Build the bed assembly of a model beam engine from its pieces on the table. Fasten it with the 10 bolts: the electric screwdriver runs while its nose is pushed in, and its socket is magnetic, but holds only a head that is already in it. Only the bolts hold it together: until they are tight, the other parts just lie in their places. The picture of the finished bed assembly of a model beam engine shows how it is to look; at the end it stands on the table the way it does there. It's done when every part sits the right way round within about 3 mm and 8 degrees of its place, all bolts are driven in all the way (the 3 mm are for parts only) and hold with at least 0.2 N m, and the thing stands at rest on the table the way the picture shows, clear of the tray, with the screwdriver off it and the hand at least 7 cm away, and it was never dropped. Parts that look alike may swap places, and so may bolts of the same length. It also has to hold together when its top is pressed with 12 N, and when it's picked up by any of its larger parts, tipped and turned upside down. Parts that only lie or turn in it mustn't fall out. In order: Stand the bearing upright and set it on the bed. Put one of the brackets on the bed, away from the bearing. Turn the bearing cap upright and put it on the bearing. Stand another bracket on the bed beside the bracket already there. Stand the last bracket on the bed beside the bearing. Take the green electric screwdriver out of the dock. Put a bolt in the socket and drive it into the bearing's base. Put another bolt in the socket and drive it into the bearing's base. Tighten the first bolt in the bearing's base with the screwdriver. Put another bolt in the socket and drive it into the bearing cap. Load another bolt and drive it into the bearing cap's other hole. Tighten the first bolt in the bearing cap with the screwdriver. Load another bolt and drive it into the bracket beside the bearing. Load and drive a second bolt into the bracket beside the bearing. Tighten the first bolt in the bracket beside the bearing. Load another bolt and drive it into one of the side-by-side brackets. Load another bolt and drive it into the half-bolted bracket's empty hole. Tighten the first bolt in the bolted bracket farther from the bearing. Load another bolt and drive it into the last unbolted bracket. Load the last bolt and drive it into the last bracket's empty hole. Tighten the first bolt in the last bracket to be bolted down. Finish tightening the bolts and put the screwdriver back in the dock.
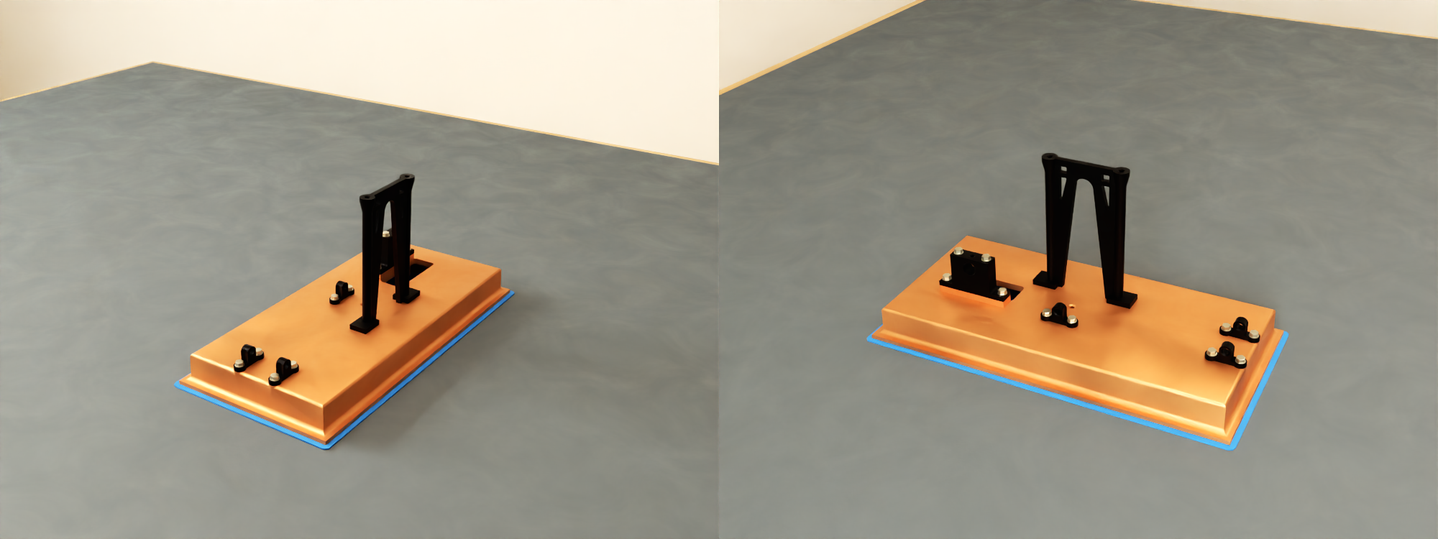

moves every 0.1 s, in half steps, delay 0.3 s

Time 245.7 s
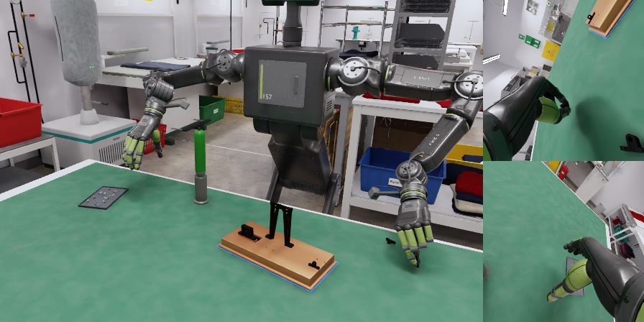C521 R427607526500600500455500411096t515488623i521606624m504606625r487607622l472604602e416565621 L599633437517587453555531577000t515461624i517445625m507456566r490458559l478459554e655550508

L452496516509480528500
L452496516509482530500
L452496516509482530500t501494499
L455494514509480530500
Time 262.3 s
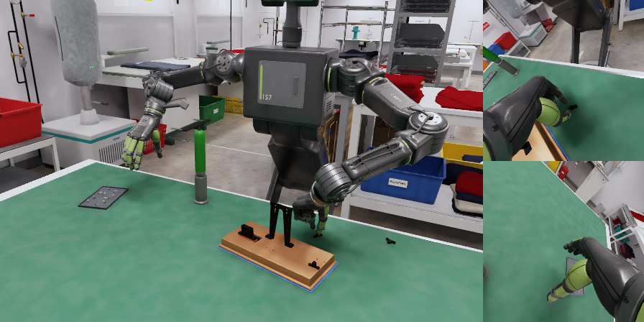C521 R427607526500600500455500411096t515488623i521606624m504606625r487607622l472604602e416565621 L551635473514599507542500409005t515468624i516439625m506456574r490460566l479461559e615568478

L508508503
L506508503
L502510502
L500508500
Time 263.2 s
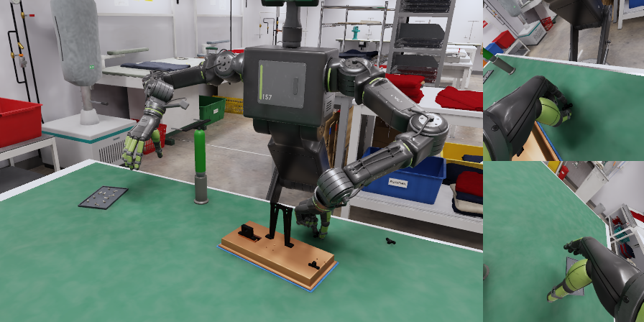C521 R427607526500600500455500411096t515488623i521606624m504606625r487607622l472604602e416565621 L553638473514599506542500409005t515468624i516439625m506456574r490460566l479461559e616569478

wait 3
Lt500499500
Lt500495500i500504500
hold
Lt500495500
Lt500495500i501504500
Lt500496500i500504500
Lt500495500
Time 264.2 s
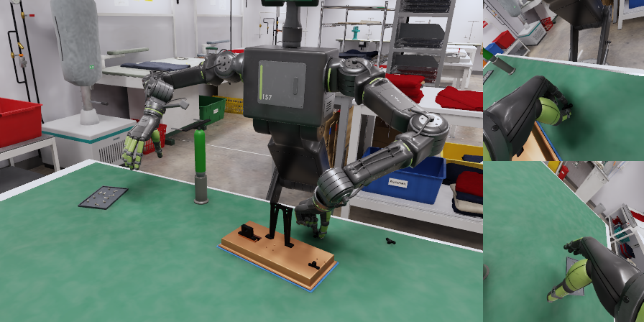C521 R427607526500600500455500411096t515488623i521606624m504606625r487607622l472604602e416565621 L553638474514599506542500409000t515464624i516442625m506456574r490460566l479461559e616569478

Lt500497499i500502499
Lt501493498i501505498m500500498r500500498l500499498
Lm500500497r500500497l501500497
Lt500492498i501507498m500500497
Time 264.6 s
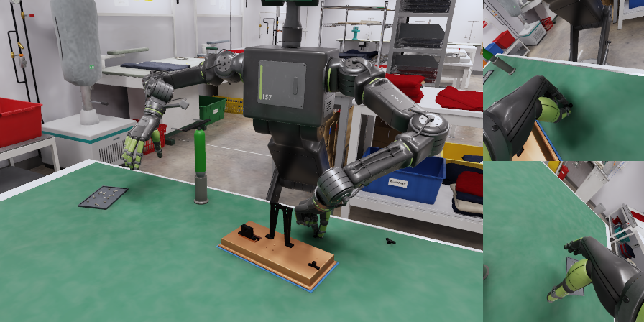C521 R427607526500600500455500411096t515488623i521606624m504606625r487607622l472604602e416565621 L553638474514599506542500409000t515462625i516444626m506456574r490460566l479461559e616569478

Lt500493498m500500497r500500497l501500498
Lm500500497r500500497l500499498
Lm500500497
Lm500500497r500499498l500499498
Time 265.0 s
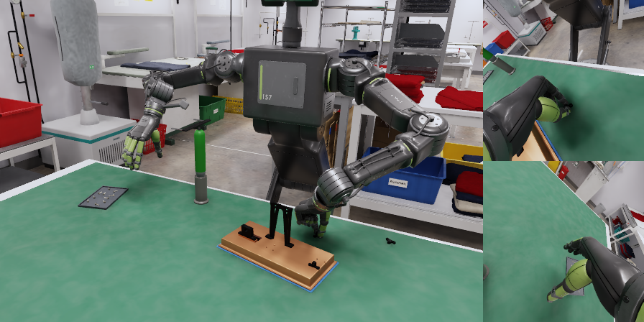C521 R427607526500600500455500411096t515488623i521606624m504606625r487607622l472604602e416565621 L553638474514599506542500409000t515461625i516444625m506456572r490460564l479461557e616569478

Lm500500497r500499498
hold
Lr500499499
hold
hold
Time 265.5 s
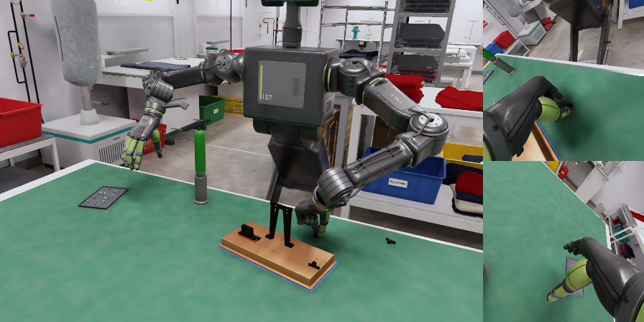C521 R427607526500600500455500411096t515488623i521606624m504606625r487607622l472604602e416565621 L553638474514599506542500409000t515461625i516445625m506456566r490458559l479460554e616569478

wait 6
L502494500
L504478499500502500500
L516464493500506500500t501493498
L543464477500514500500
L568474462500520500500
L582482454500524500500
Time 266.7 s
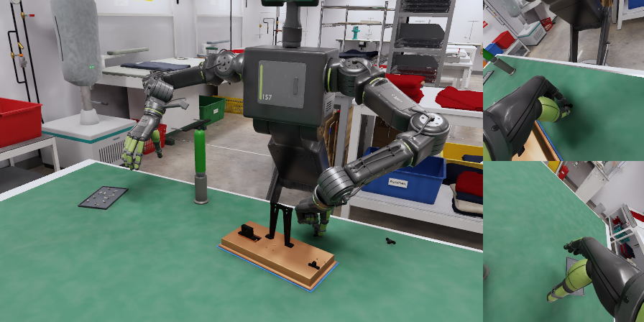C521 R427607525500600500455500411096t515488623i521606624m504606625r487607622l472604602e416565621 L553636473514599506541500409000t515461625i516444625m506456566r490458559l479460554e616568478

L580488452500528500500
L562488452500532500500
L542488451500534500500e480486486
L522488455500534498500
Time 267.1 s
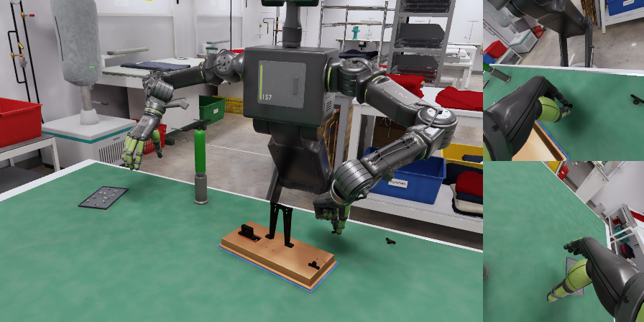C521 R427607526500600500455500411096t515488623i521606624m504606625r487607622l472604602e416565621 L568630464514599504525500403000t515461625i516444625m506456566r490458559l479460554e621564479

L508486459498534498500
L497486463498536498500
L490488466500536500500e455486480
L481486468500534500500e451476479
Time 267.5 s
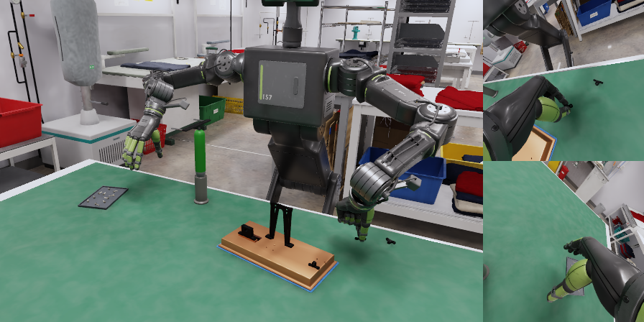C521 R427607525500600500455500411096t515488623i521606624m504606625r487607622l472604602e416565621 L576628453514599500500500400000t515461625i516445625m506456566r490458559l479460554e616562476

L469484468498534500500t502493498e443474479
L452484471498534500500e431472479
L436486474498532500500e418474481
L418488481498530500500
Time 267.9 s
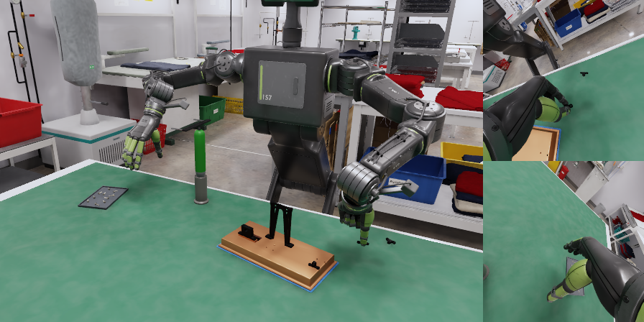C521 R427607525500600500455500411096t515488623i521606624m504606625r487607622l472604602e416564622 L573625445514599496474500404000t515461625i516445625m506456566r490458559l479460554e605558472

L411492488500526500500
L416500495500522500500
L431510498498518500500t500494498
L464520499498510500500
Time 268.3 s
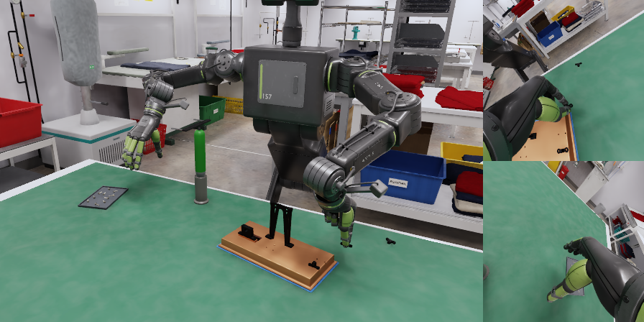C521 R427607525500600500455500411096t515488623i521606624m504606625r487607622l472604602e416564622 L557623440512599493451500413000t516461625i516445625m506456566r490458559l479460554e585555469

L492524501
L504514501t501494498
hold
hold
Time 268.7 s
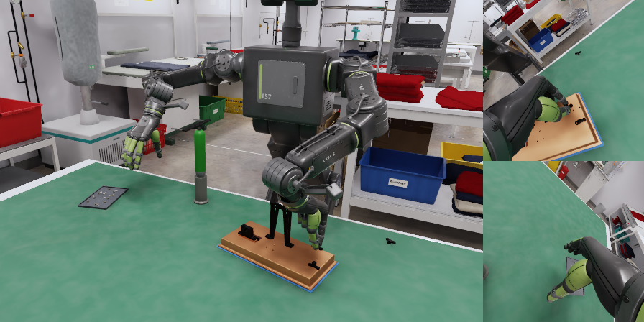C521 R427607526500600500455500411096t515488623i521606624m504606625r487607622l472604602e416564622 L544626439512599491442500418000t515460625i516445625m506456566r490458559l479460554e574558471

hold
L502498500
hold
hold
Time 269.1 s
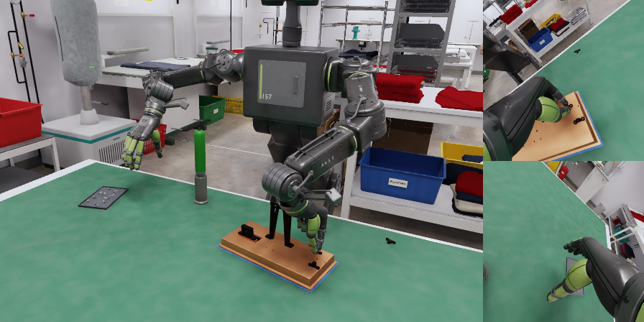C521 R427607526500600499455500411096t515488623i521606624m504606625r487607622l472604602e416564622 L545627439512599491442500418000t515460624i516445625m506456566r490458559l479460554e574558471

hold
hold
hold
hold
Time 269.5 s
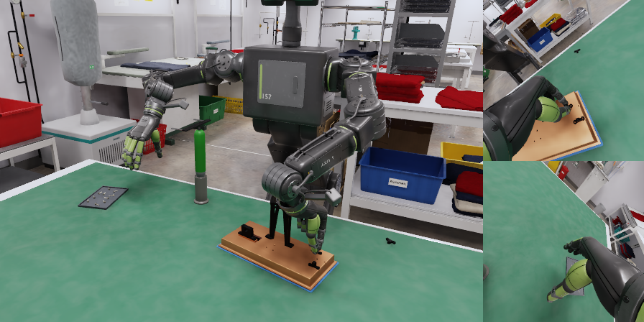C521 R427607526500600500455500411096t515488623i521606624m504606625r487607622l472604602e416564622 L545627439512599491442500418000t515460624i516445625m506456566r490458559l479460554e574558471

hold
L509502498
L513504494500502502500
L516508493
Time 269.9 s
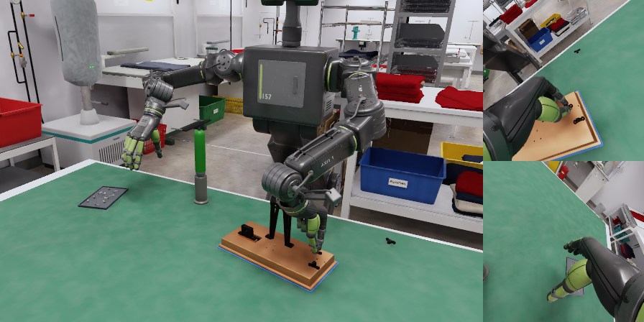C521 R427607526500600500455500411096t515488623i521606624m504606625r487607622l472604602e416564622 L545627439512599491442500418000t515460624i516445625m506456566r490458559l479460554e574558471

L514510492
L509510496
L502506500
L502504502
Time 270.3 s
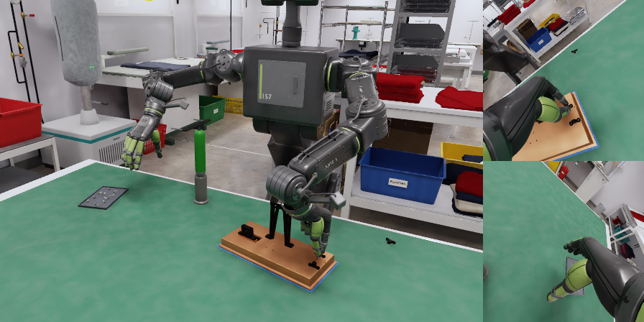C521 R427607526500600500455500411096t515488623i521606624m504606625r487607622l472604602e416564622 L547629437511599491442499419000t515460624i516445625m506456566r490458559l479460554e575559471

L502502502
L504502501
hold
L502500502
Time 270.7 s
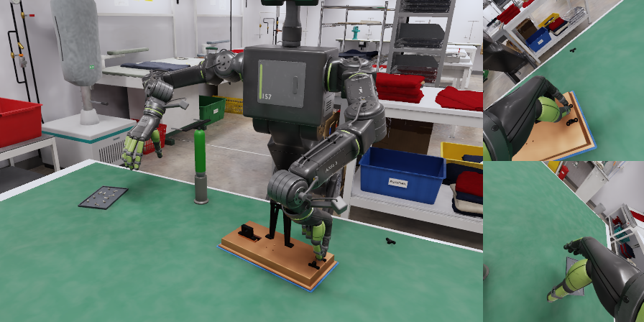C521 R427607526500600500455500411096t515488623i521606624m504606625r487607622l472604602e416564622 L547630437511599491442499419000t515460624i516445625m506456566r490458559l479460554e574560471

hold
hold
hold
Lt500496499i500504499
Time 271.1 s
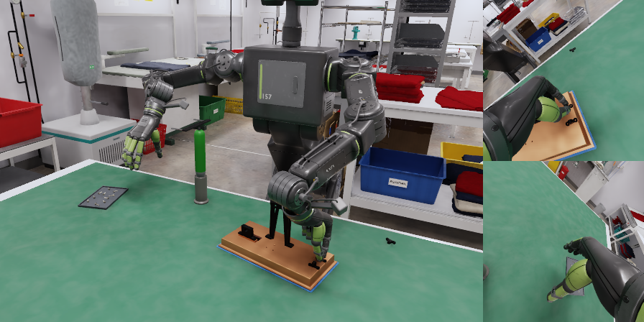C521 R427607526500600500455500411096t515488623i521606624m504606625r487607622l472604602e416564622 L547631437511599491442499419000t515460624i516446625m506456566r490458559l479460554e574560471

Lt500499500i500501500
Lt500501500i500499500
Lt500503500i500497500
Lt500505500i499495500
L502498500t500510500i499490500m500501503r500500502l500500502
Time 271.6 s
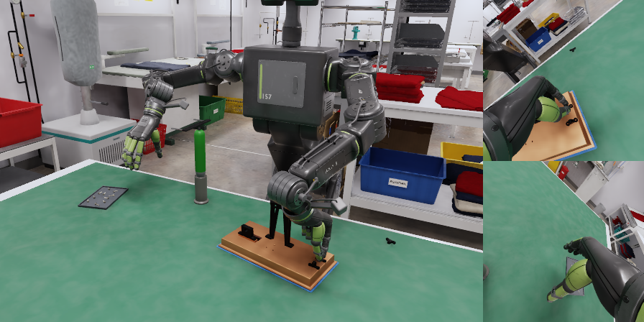C521 R427607526500600500455500411096t515488623i521606624m504606625r487607622l472604602e416564622 L547631437511599491442499419000t515460625i516445626m506456566r490458559l479460554e574560471

Lt500508500i499493500m500500506r500501505l500501504
Lm500500506r500501505l500501505
Lm500500505r500501504
Lm500500502
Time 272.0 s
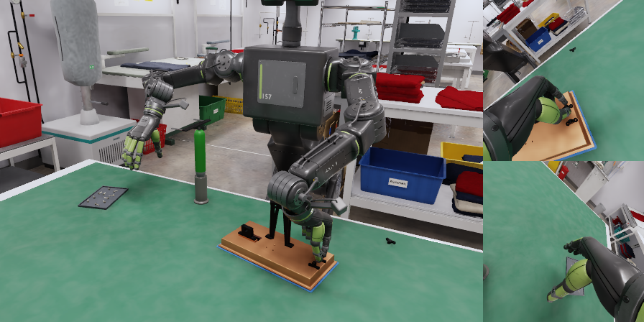C521 R427607526500600500455500411096t515488623i521606624m504606625r487607622l472604602e416564622 L547631437511599491442499419002t515465625i516440625m506456567r490458559l479460554e574560471

L502496500m500500502r500500502l500500501
L502488500
L502478502
L497474506
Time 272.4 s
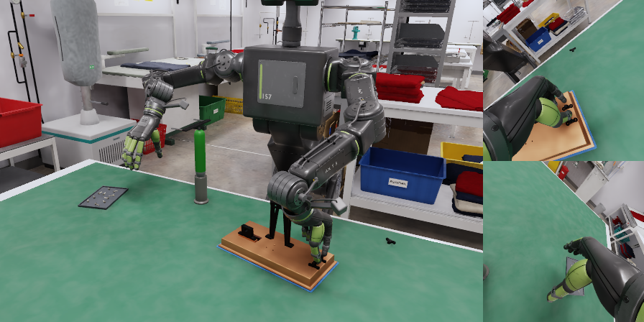C521 R427607526500600500455500411096t515488623i521606624m504606625r487607622l472604602e416564622 L547631437511599491442499419009t515470624i515436625m506457573r490460565l479461559e574560471

L490474510e501480496
L487480514
L490486512
L495494507
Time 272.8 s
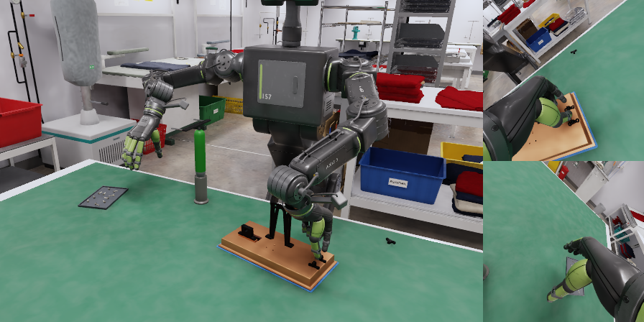C521 R427607526500600500455500411096t515488623i521606624m504606625r487607622l472604602e416564622 L547627437511599490442499419009t515470624i515436625m506457574r490460566l479461559e575558471

hold
hold
hold
hold
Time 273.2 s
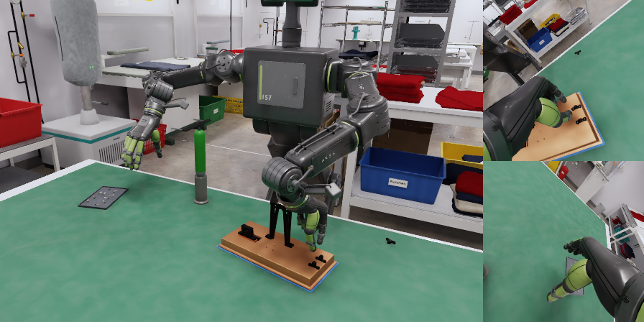C521 R427607526500600499455500411096t515488623i521606624m504606625r487607622l472604602e416565622 L544624439511599490442499419009t515470624i515436625m506456574r490460566l479461559e575556470

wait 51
L502490500
L502472500
L502448500
L502424500e507444495
L502412500e503424496
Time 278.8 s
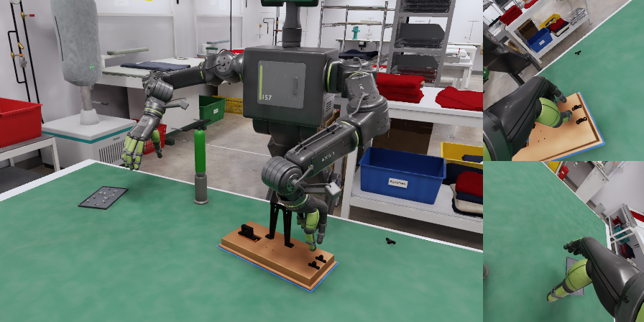C521 R427607526500600500455500411096t515488623i521606624m504606625r487607622l472604602e416565622 L544623439511599491442499419009t515470624i515436625m506456574r490460566l479461559e575556470

Re500506498 L502410500e500426500
L502422502
L501438504e499460504
L502456502
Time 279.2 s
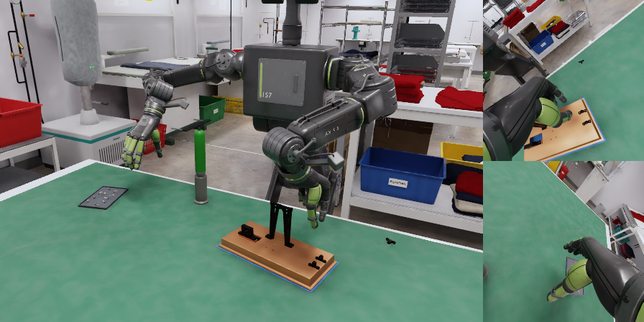C521 R427607525500600500455500411096t515488623i521606624m504606625r487607622l472604602e416564622 L544604439511599490442499419009t515470624i515436625m506456574r490460566l479461559e577540469

L502482500e495482503
L502496500500500500500
hold
L504500503
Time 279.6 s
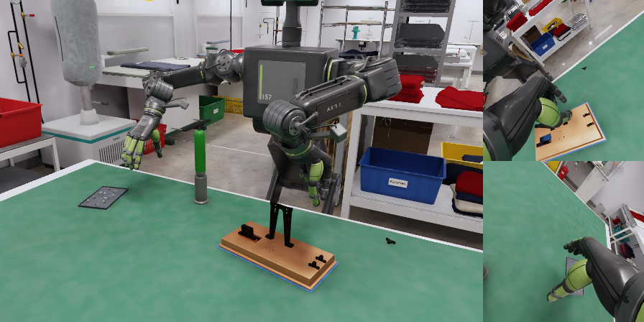C521 R427607526500600499455500411096t515488623i521606624m504606625r487607622l472604602e416565622 L544595440511599490442499419009t515470624i515436625m506456574r490460566l479461559e578535470

hold
B500499500
B500491500
B500477500
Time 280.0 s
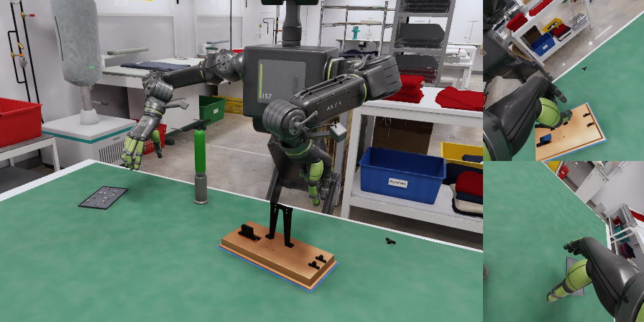C521 R427607526500600500455500411096t515488623i521606624m504606625r487607622l472604602e416564622 L544595440511599490442499419009t515470624i515436625m506456574r490460566l479461559e578533470

B500464500
B500455500
B500453500
B500458500
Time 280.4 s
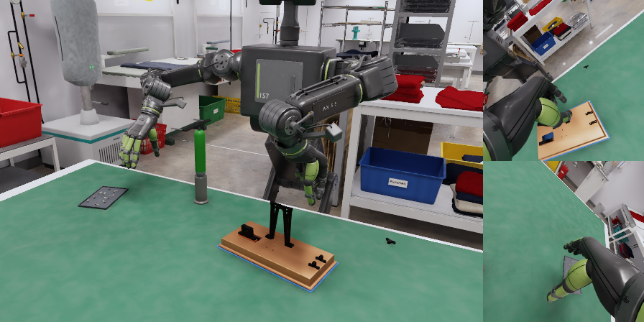C521 R423607528499600500455500411096t515488623i521606624m504606625r487607622l472604602e412564624 L540595442511599491442499419009t515470624i515436625m506456574r490460566l479461559e574533472

B499469500
B499483501
hold
hold
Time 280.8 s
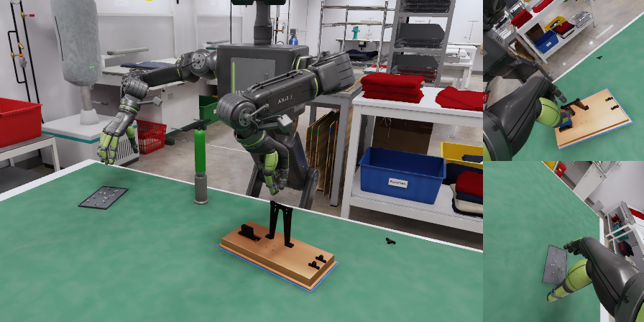C521 R401608539501600499455500411096t515488623i521606624m504606625r487607622l472604602e392564634 L518595453512599490441499419009t515470624i515436625m506456574r490460566l479461559e554533482

hold
hold
hold
hold
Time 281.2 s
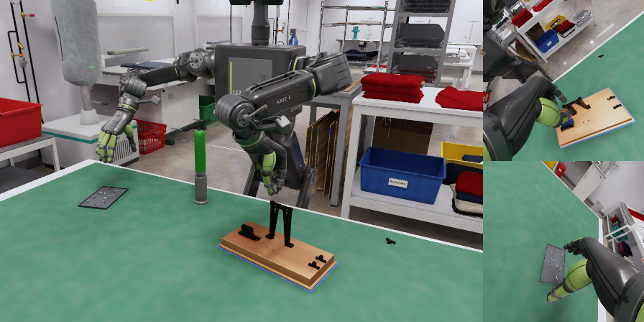C521 R403607538500600500455500411096t515488623i521606624m504606625r487607622l472604602e391565634 L520595452511599491442499419009t515470624i515436625m506456574r490460566l479461559e553533483

hold
hold
hold
hold
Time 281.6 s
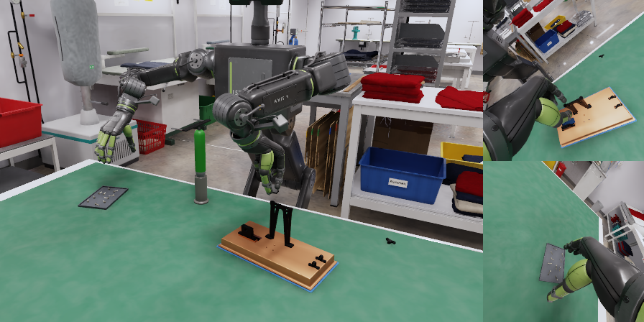C521 R402607539500600499455500411096t515488623i521606624m504606625r487607622l472604602e391564635 L519595453512599490442499419009t515470624i515436625m506456574r490460566l479461559e553533483

hold
hold
hold
hold
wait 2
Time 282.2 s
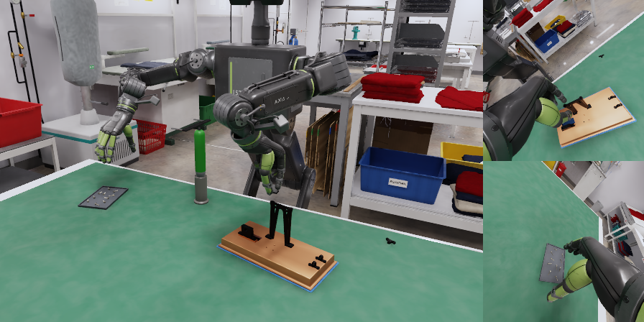C521 R402607538500600500455500411096t515488623i521606624m504606625r487607622l472604602e391564634 L519595453511599490442499419009t515470624i515436625m506456574r490460566l479461559e553533483

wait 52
L502498500500500502500t500499500i500502500
L500496498502498509500t500494499i501506499m500500499r500500499
L500492498505498519500t501486496i502513496m500500497r500500497l500500498
L501492496505496527500t502480493i503519493
L501490492506496534500t501486495i502513495m500500497r500500497l501500497
L499490492508496536500t501494498i501505498m500500497r500500497l501499497
L497490493508496536500t500496499i500503499m500500497
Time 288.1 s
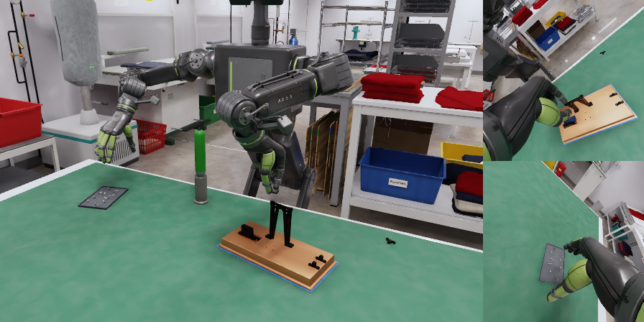C521 R402607538500600500455500411096t515488623i521606624m504606625r487607622l472604602e391564634 L518594452502600493443495418000t516462622i517445623m507456572r490459564l479461558e557533483

L497490493508494536500t499509503i498491503m500501503r500500502l499500503
L499490492508494536500r500500502l499500503e536506503
L503492492506494536500
L510494492506492536500m500499502r500500503l500501502
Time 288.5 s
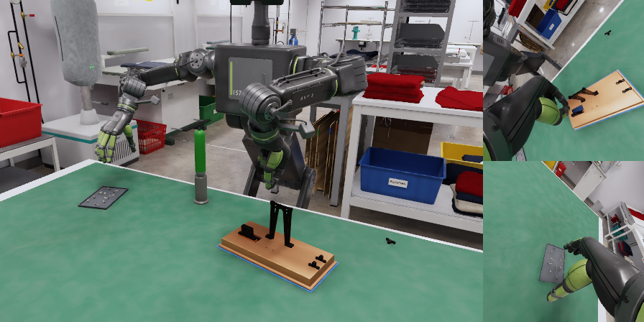C521 R402607538500600500455500411096t515488623i521606624m504606625r487607622l472604602e391564634 L516592450475597498449485415000t516459622i517447622m507456569r490459561l479460555e566535482

L522496492508490534500
L534496490508486534500
L556500492509482530500e570532517
L576502494509478526500e577540522
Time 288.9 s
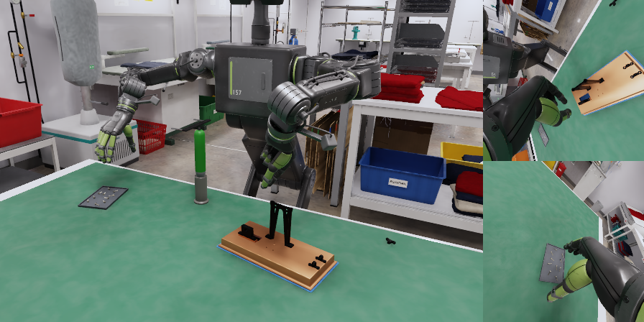C521 R402607538500600500455500411096t515488623i521606624m504606625r487607622l472604602e391564634 L516591449453588501457478412004t515467624i516439625m507457573r490460564l478460559e573537483

Re500500498 L592506495511474520500
L601510494510472514500e572530531
Re502496500 L601514494508472510500
L599526502509474504500e559524535
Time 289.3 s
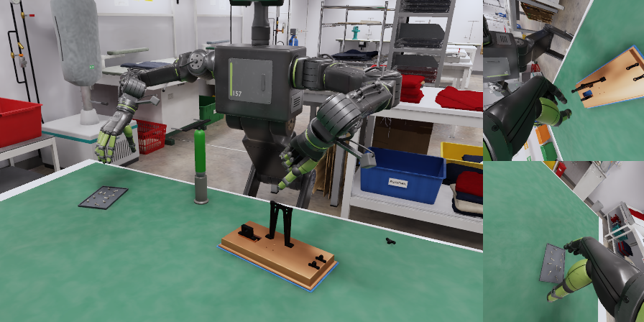C521 R402608538500600500455500411096t515488623i521606624m504606625r487607622l472604602e391565634 L529591446433574498478477405005t515467624i515439625m507456574r490460566l479461560e593544488

Re500494500 L597526503506474499500
L596540509506474491500e550516538
L591538515504474489500
L585544522509474485500
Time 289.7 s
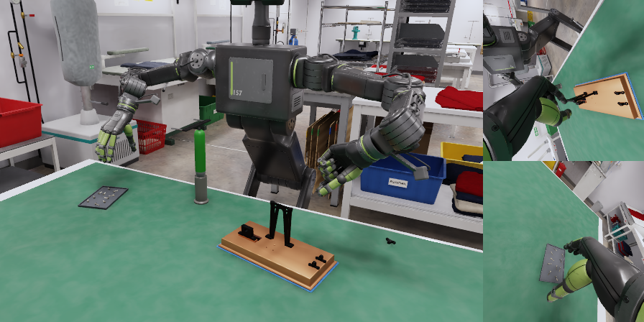C521 R402607538500600499455499411096t515488623i521606624m504606625r487607622l472604602e391565634 L549593444430570489497482402005t515467624i515439625m507456574r490460566l479461560e604548494

L575538524512474480500
L562536526515476476500
L550532527515478476500
L542528528515478474500
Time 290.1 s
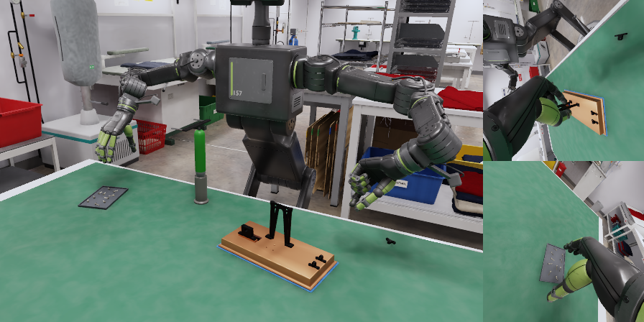C521 R402607538500600500455500411096t515488623i521606624m504606625r487607622l472604602e391564634 L569603446439577480516487402005t515467624i515439625m507456574r490460566l479461560e615550502

L535526529517478475500
L531524528519480475500
L528524527519480475500
L527524529519480475500
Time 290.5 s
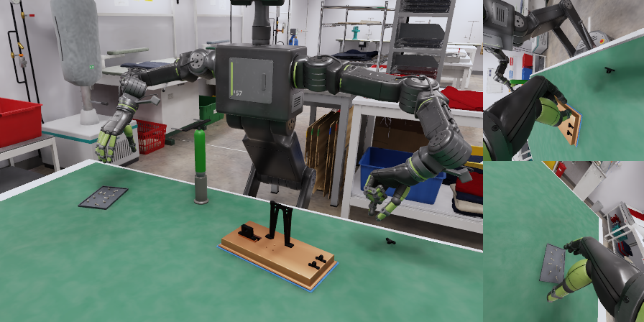C521 R402607538500600500455500411096t515488623i521606624m504606625r487607622l472604602e391564634 L582612452458588479531493405005t515467624i515439625m507456574r490460566l479461560e620550507

L529524530517480475500
L529526528516480477500
L528528525516480477500
L525532521516484479500
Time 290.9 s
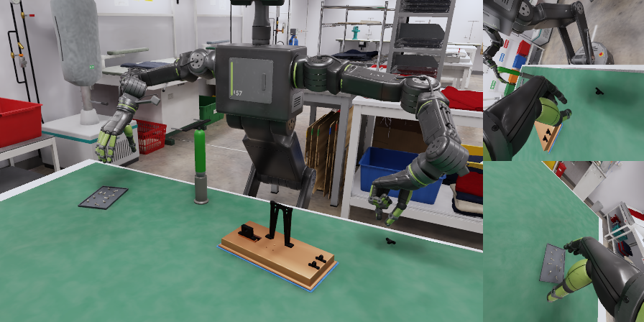C521 R402607538500600500455500411096t515488623i521606624m504606625r487607622l472604602e391564634 L591619459481598489547499412005t515467624i515439625m507456574r490460566l479461560e622550509

L514534515508490487500
L505534507
L499520504
L498504502500500500500
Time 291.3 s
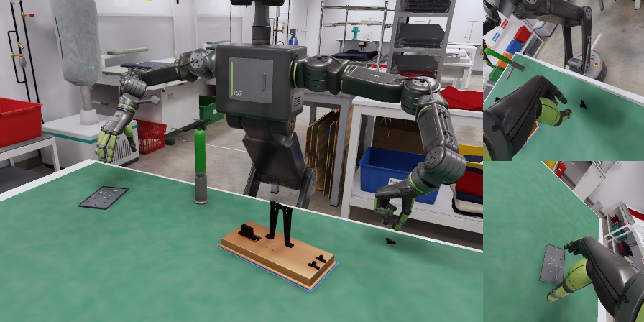C521 R402607538500600500455500411096t515488623i521606624m504606625r487607622l472604602e391564634 L597626464499600499558500419005t515467624i515439625m507456574r490460566l479461560e621552509

hold
L500496502
hold
hold
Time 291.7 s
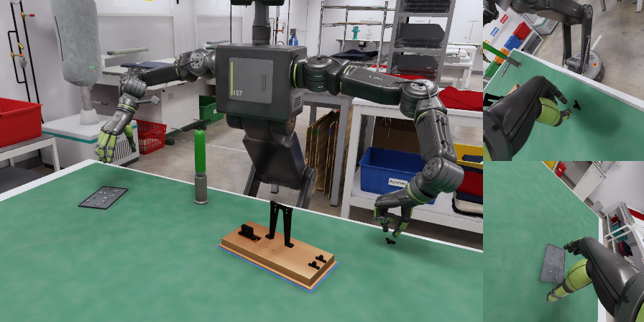C521 R402607538500600500455500411096t515488623i521606624m504606625r487607622l472604602e391564634 L598630464500600500559500419005t515467624i515439625m507456574r490460566l479461560e621553509

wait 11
L500500502
L503506507
L506512511
L506514513
L506516513502500500500
L504516509
